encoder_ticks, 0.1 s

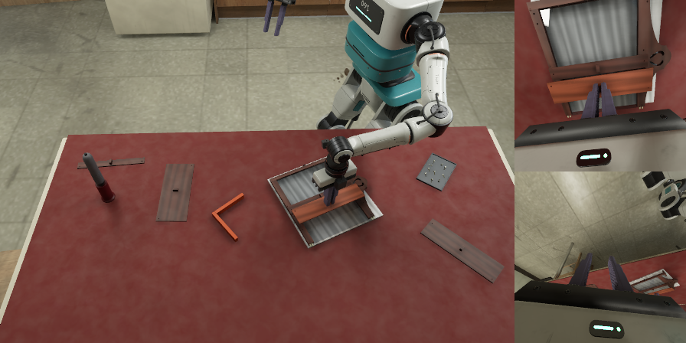R joints 115 79 -101 134 -86 73 21, 397 -245 240, 35 25 -91, -57 82 0, 40. L joints 68 60 -70 70 -101 87 -80, 509 479 69, 0 0 -100, -100 -4 0, 7. Torso joints 341. Base. Camera 1011 1109 1235, -22 -57 -79, -92 39 -2
3356,2947,902,3575,1069,2877,2293,40,2818,2733,1257,2843,904,3040,1140,7,341,0,0,2048

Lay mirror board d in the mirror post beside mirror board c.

3356,2947,902,3576,1069,2877,2292,40,2814,2732,1256,2842,904,3035,1137,0,341,0,0,2048
